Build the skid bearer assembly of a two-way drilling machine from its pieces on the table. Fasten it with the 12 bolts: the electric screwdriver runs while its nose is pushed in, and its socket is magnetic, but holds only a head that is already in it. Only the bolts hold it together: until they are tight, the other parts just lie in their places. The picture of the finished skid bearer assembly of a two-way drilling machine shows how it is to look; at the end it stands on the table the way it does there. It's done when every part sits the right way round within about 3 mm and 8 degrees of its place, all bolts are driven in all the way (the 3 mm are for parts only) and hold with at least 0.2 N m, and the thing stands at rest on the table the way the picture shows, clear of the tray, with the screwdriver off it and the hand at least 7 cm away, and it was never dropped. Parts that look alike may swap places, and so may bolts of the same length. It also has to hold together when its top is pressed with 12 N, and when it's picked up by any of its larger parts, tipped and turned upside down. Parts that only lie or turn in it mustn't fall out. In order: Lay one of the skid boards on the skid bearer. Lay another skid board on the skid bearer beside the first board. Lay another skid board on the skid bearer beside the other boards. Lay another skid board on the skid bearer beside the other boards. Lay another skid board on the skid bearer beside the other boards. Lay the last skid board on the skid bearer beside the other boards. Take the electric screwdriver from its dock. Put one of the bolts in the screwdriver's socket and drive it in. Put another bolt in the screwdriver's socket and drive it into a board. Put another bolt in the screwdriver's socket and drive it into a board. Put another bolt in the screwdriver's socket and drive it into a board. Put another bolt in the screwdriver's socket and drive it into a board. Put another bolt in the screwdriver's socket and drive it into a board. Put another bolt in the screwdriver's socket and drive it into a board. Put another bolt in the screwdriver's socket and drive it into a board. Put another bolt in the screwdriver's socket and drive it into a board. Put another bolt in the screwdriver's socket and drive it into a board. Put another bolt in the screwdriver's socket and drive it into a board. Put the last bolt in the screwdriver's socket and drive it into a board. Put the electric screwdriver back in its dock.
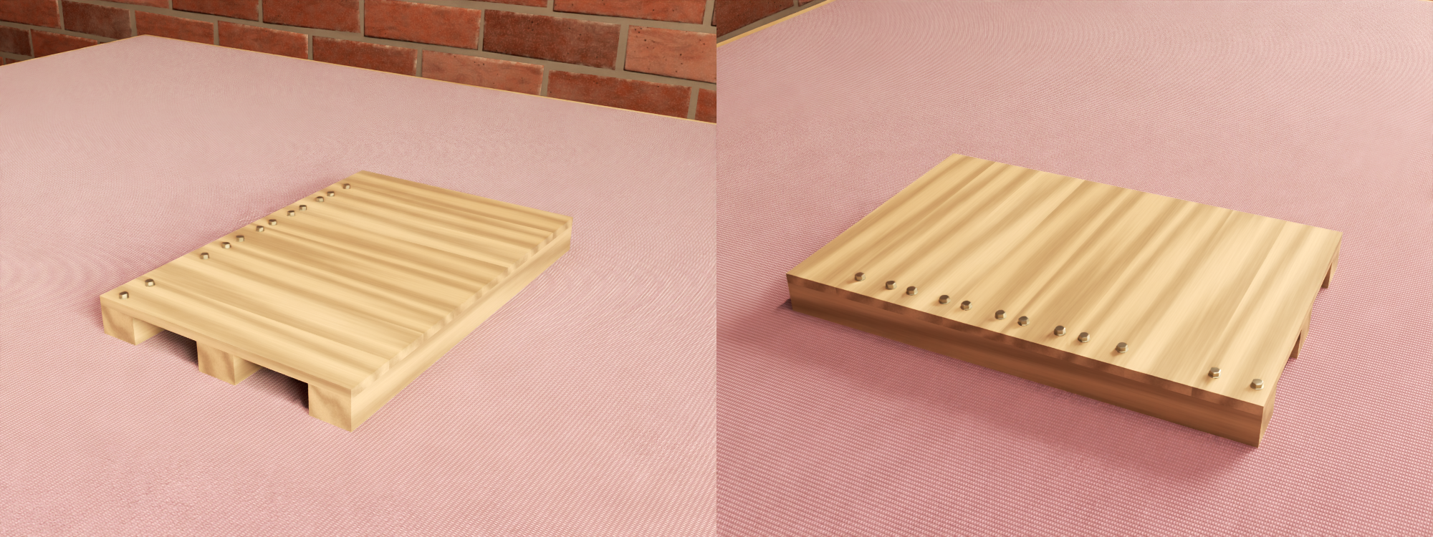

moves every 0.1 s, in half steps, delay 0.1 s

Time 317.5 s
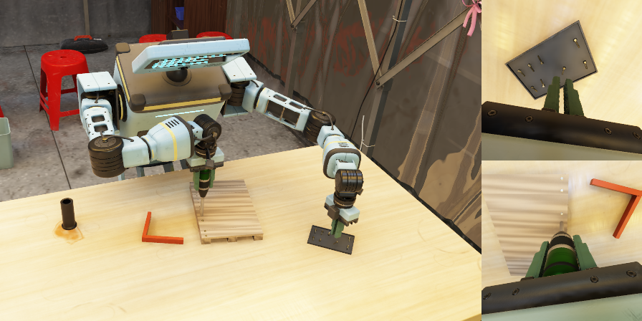C533 R493753598500600499409500458038e427704559 L604779581499600500553500416009e590720657

hold
R500506500 L500504500
R500508500 L501512498
L501524498
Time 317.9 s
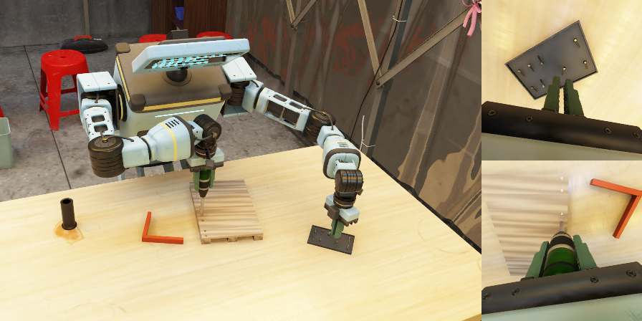C533 R493753598500600499409500458038e427704559 L604780581499600500553500416009e590720657

L501534498e497506497
L501536498
L499528497
R500508500 L498520499
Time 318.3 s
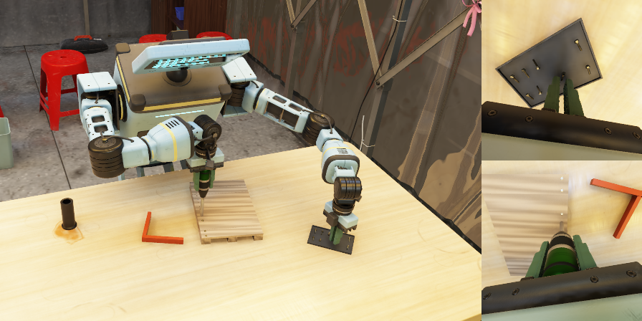C533 R493753598500600499409500458038e427704559 L604787580499600500553500415009e590722656

L500512500
L503506499
hold
hold
